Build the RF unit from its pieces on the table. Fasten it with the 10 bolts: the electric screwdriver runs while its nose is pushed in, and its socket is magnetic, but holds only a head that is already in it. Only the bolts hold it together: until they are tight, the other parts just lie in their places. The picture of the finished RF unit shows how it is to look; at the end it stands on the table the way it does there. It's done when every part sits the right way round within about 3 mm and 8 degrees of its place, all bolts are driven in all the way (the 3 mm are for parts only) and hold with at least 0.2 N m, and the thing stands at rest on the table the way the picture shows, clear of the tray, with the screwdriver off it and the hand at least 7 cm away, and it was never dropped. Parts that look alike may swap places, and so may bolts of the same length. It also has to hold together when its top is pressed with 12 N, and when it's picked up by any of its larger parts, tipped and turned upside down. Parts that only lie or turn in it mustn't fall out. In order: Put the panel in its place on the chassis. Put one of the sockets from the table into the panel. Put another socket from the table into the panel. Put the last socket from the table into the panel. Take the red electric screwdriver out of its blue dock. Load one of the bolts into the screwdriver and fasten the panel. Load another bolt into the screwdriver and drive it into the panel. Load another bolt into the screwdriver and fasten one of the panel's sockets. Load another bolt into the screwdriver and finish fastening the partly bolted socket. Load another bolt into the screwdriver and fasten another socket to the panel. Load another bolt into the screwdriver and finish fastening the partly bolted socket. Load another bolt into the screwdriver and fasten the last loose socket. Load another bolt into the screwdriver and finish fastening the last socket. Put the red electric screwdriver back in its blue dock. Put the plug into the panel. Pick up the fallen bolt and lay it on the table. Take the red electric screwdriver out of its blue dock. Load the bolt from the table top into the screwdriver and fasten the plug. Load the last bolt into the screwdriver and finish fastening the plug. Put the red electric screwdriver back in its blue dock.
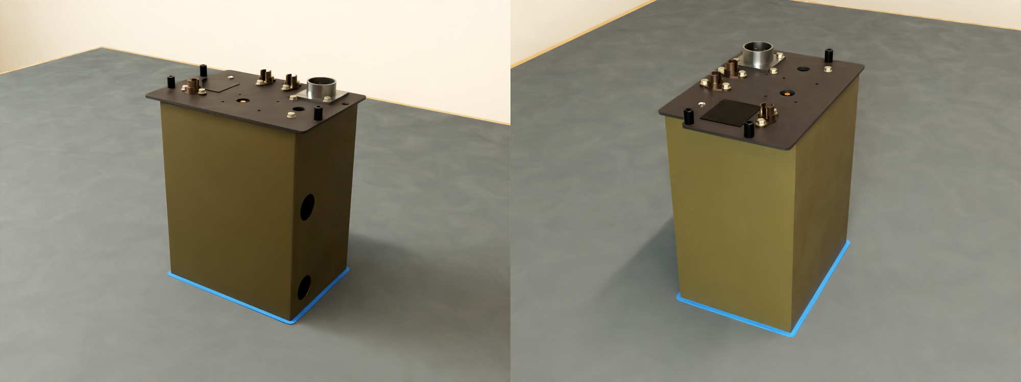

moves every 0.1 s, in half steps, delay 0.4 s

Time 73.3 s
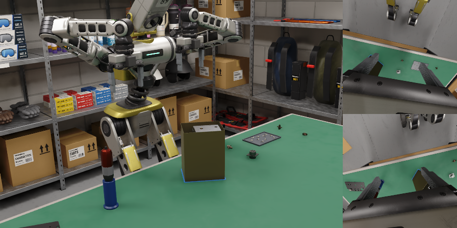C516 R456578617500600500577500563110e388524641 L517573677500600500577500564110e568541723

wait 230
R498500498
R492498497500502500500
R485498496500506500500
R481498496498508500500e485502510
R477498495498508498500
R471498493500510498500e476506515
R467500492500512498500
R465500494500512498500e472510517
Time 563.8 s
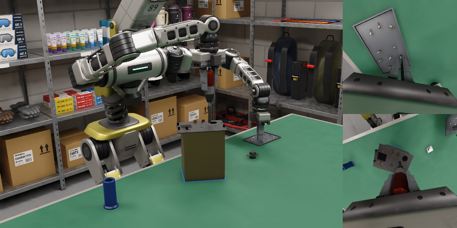C516 R529576599500600500581500558033e460535579 L589652667500600500509500400008e565574731

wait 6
R500500500
R500504500
R502504498
hold
R502500500
R502500502
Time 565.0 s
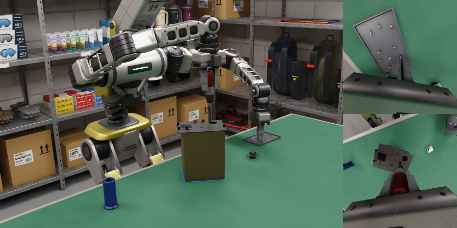C516 R529577599500600499581500558033e460535579 L589652667500600500509500400008e565574731

R502500504
R500500504
R496500502
R494498501
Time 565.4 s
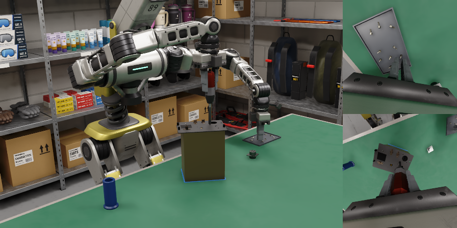C516 R529577599499600500581501558033e461535579 L589652667500600500509500400008e565574731

R494498501
R496500498
hold
R500500496
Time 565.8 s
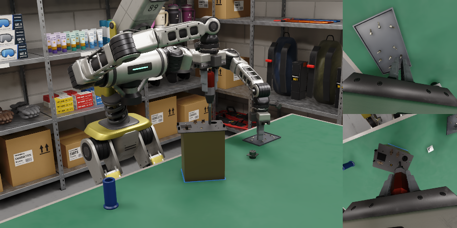C516 R529577599500600499581501558033e460535580 L589652667500600500509500400008e565574731

R502500498
R504500500
hold
R498500500
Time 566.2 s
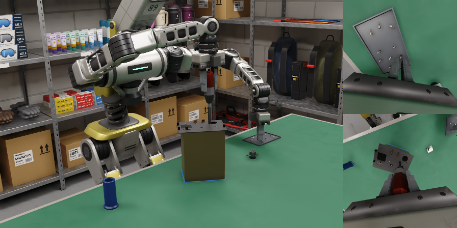C516 R528577599501600500581500558033e459535579 L589652667500600500509500400008e565574731

hold
hold
hold
hold
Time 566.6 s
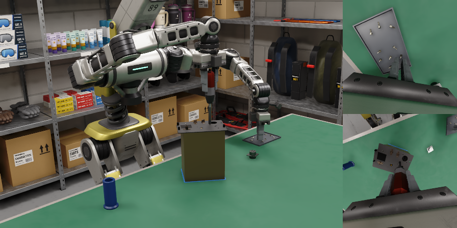C516 R529577599500600499581501558033e460535579 L589652667500600500509500400008e565574731

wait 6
R500498500
R498496502
hold
R498496502
R498498502
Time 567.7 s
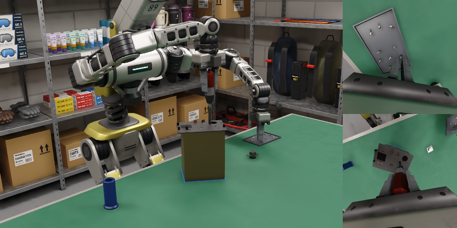C516 R529577599500600500581500558033e460535579 L589652667500600500509500400008e565574731

hold
R498500500
hold
hold
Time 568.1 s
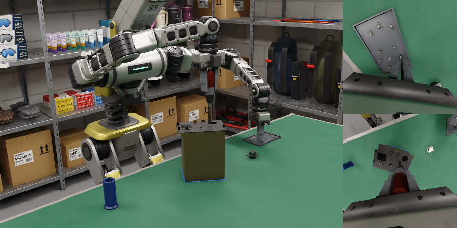C516 R528577599500600499581500558033e460535579 L589652667500600500509500400008e565574731

R500500502
hold
hold
hold
R498500500
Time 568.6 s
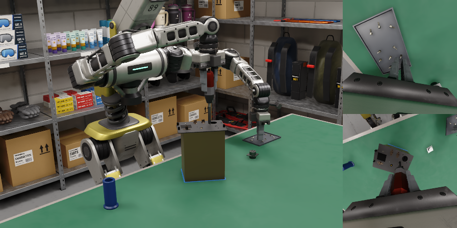C516 R528577599500600499581500558033e460535579 L589652667500600500509500400008e565574731

hold
hold
hold
hold
R498496500
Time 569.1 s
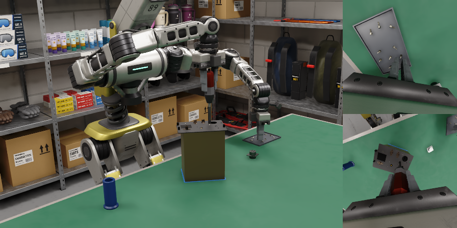C516 R528577599500600499581500558033e460535579 L589652667500600500509500400008e565574731

R498494500
R500494500
R502496498
R502500498
hold
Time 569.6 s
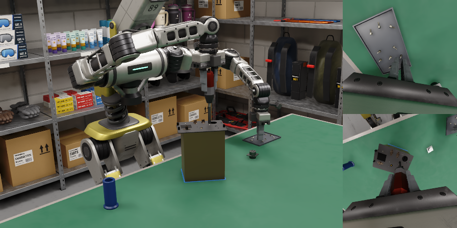C516 R528577599500600499581500558033e460535579 L589652667500600500509500400008e565574731

R500502498
R502500498
R502500500
R500498504
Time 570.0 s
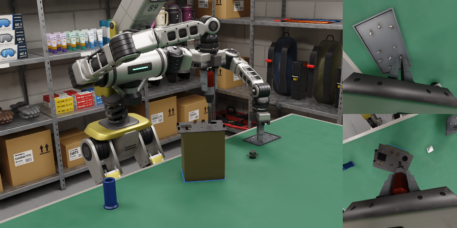C516 R529577599500600500581500558033e460535579 L589652667500600500509500400008e565574731

R499498506
hold
R496498502
R494500501
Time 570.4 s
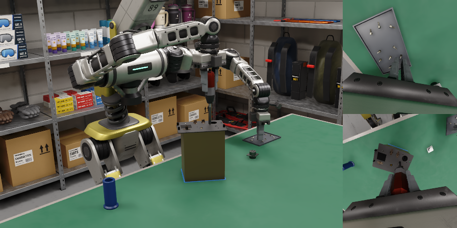C516 R529577599500600500581500558033e460535579 L589652667500600500509500400008e565574731

R496500498
R498500496
R500500496
hold
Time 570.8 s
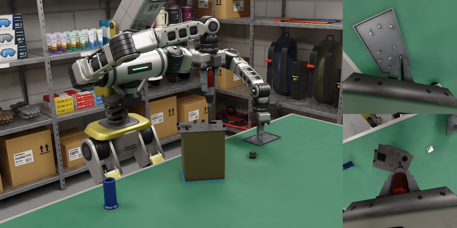C516 R528577599500600499581501558033e460535579 L589652667500600500509500400008e565574731

R502500498
R502498500
hold
R498498502
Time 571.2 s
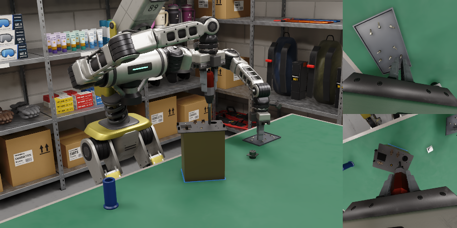C516 R528577598501600500581500558033e460535579 L589652667500600500509500400008e565574731

R498498502
hold
hold
hold
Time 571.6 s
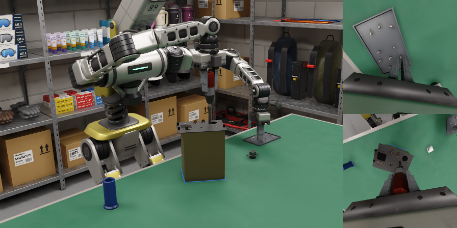C516 R529577599500600500581500558033e460535579 L589652667500600500509500400008e565574731

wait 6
R498502500
R498504500
R498506500
R500508500
hold
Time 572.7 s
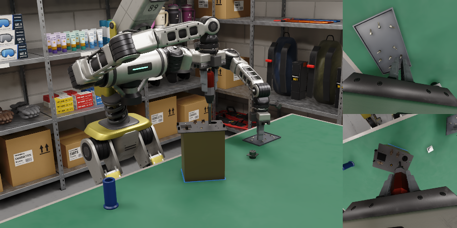C516 R529577599500600499581500558033e460535579 L589652667500600500509500400008e565574731

hold
R500508500
hold
hold
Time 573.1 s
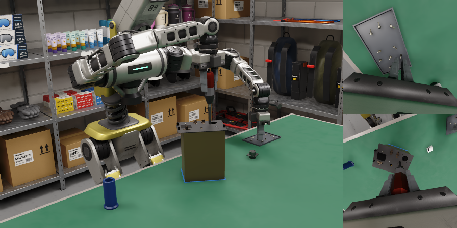C516 R528578599501600499581500558033e460535579 L589652667500600500509500400008e565574731

hold
R500508500
hold
hold
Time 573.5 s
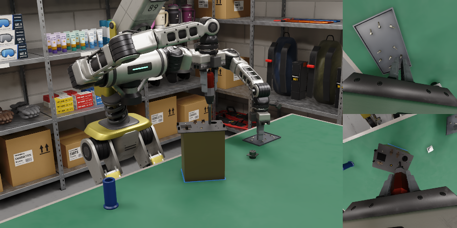C516 R529578599500600499581500558033e460536579 L589652667500600500509500400008e565574731

R500508500
R500510500
R498510500
R498510500
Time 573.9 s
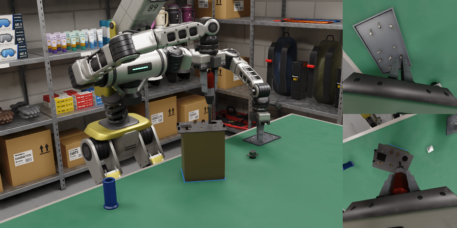C516 R528578599500600499581500558033e460536579 L589652667500600500509500400008e565574731

R500510500
hold
hold
hold
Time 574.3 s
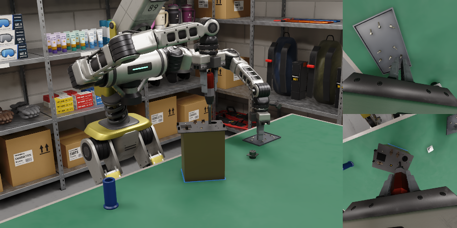C516 R528578599501600499581500558033e460536579 L589652667500600500509500400008e565574731

hold
R500510500
hold
hold
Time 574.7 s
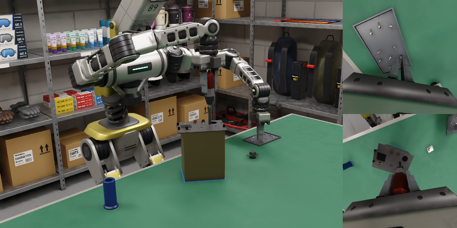C516 R528578599501600499581500558033e460536579 L589652667500600500509500400008e565574731

hold
R500510502
hold
hold
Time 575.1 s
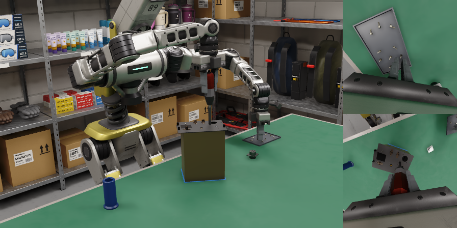C516 R528579599501600499581500558033e460536579 L589652667500600500509500400008e565574731

R500510500
hold
hold
hold
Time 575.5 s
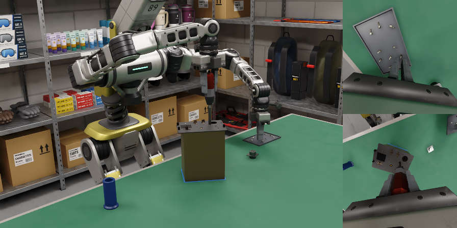C516 R529579599500600499581500558033e460536579 L589652667500600500509500400008e565574731

hold
hold
hold
hold
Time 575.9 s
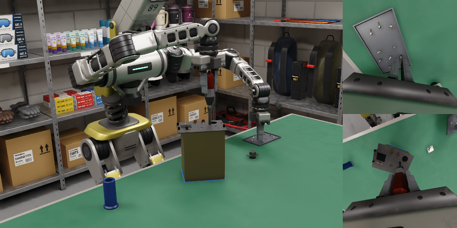C516 R529579599500600499581500558033e460536579 L589652667500600500509500400008e565574731

hold
hold
hold
hold
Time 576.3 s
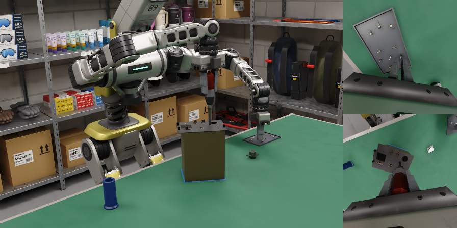C516 R529579599500600499581500558033e460536579 L589652667500600500509500400008e565574731

hold
hold
hold
hold
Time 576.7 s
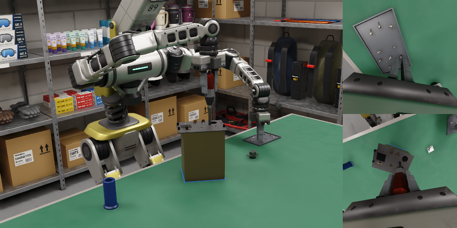C516 R529579599500600499581500558033e460536579 L589652667500600500509500400008e565574731

hold
hold
hold
hold
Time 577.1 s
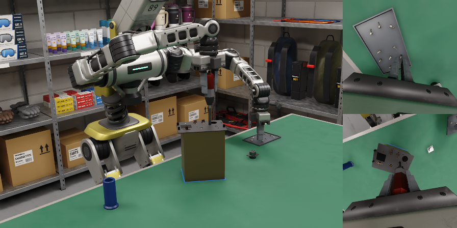C516 R529579599500600499581500558033e460536578 L589652667500600500509500400008e565574731

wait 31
R500506500 L500502498
R500504500 L500508498
R500500500 L500512500
R498498500 L500514500
R498494502 L500512500
R498488500 L500508500
R498478500 L500504500
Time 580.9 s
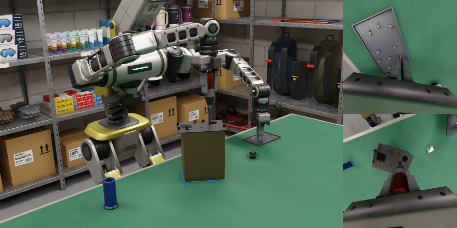C516 R529579599500600499581500558033e460536579 L589653667500600500509500400008e566575731

R498466500
R500466502 L500502500
R500472502
R500482502
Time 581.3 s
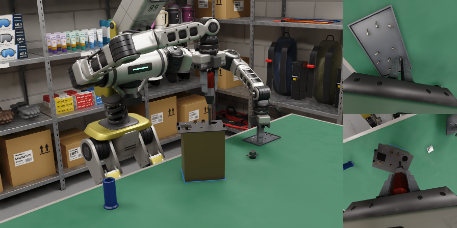C516 R528577599500600499581500558033e460536579 L589655667500600500509500400008e566575731

R502492500
hold
hold
hold
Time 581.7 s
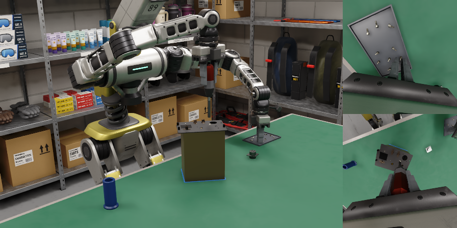C516 R528571599500600499581500558033e460533581 L589655667500600500509500400008e566575731

hold
hold
hold
L500502500500500500492
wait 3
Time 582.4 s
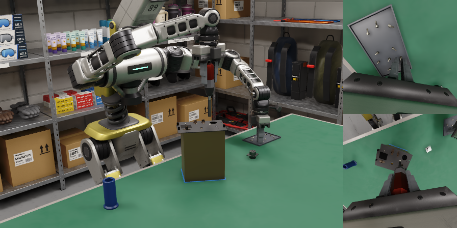C516 R528571599500600499581500558033e461533581 L589655667500600500509500400008e566575731

hold
hold
L500500500
L500496500
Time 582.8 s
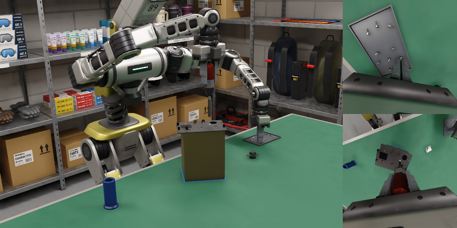C516 R528571599500600499581500558033e461533581 L589655667500600500509500400002e566575731

L500490500
L500484502
L500484502
L500488500
L500492498
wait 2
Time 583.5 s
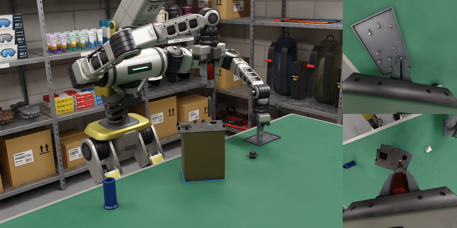C516 R528571599500600499581500558033e461533581 L589652667500600500509500400002e565575731

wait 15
R498494504 L500496500
R499488510 L498490498498504500500
R499482522 L491482495496510504500
R498482534 L483476492493522509500
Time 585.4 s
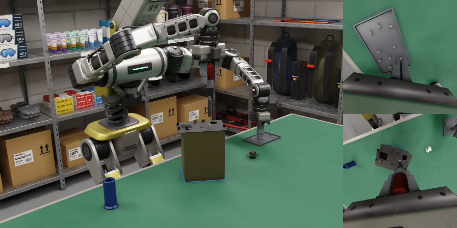C516 R528571599500600499581500558033e461533581 L589651667500600500509500400002e565574731

R496484549e504482518 L472472485487534512500
R493490563 L459468478480548514500
R492502573 L448464472474558517500
R494516575 L442466466468568520500
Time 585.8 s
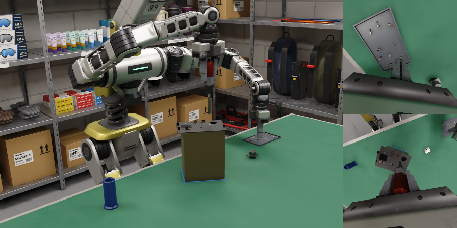C516 R528568602500600499581501558033e461532582 L588648666498600498504498400002e565574732

R496526567 L441470462462572518500
R494532555 L441474462458572517500
R493530541 L439472463453570513500
R497524527 L437470463449568510500
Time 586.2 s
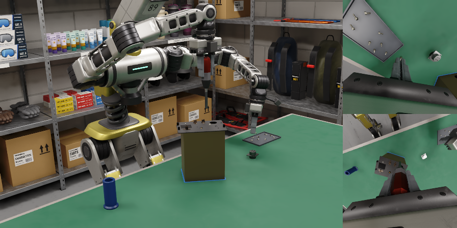C516 R527568616500600499581501558033e463529586 L578641661484598485468481407002e564572735

R500516514 L437468463444564506500
R501508506 L439468463440562503500
L440468465438558501500
L438468467434554500500
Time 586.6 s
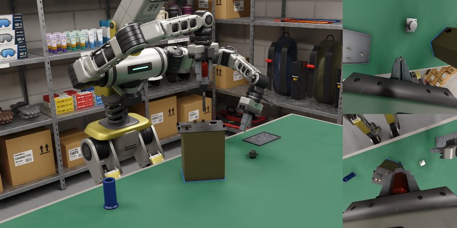C516 R526575627500600499581500558033e465530589 L566635653461587470431451447002e564572736

L438468467431550496500
L442466466429546494500
L444466468427542492500
L444466470425536493500
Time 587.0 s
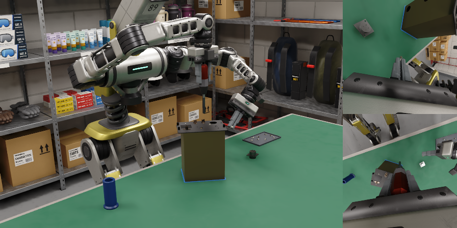C516 R526577628500600499581500558033e466531589 L552628645443569457421439506002e563573736

L447468474429530492500
L451474473439524491500e504516485
L455480475453518493500
L463488480465512496500
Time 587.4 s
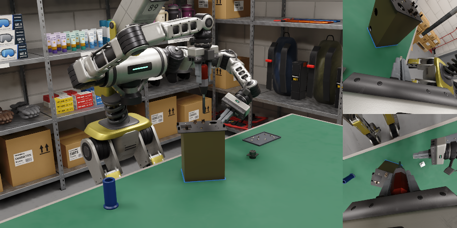C516 R526577628500600499581500558033e466531589 L540621638429546447430461560002e563576735

L472496485477506497500
L480500486
L485502490
L491502493500500500500
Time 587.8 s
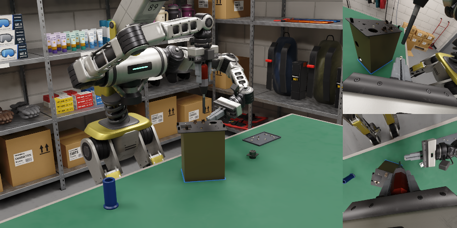C516 R526577628500600499581500558033e466531589 L529616633422527444440494580002e564580733

L494502497
hold
hold
hold
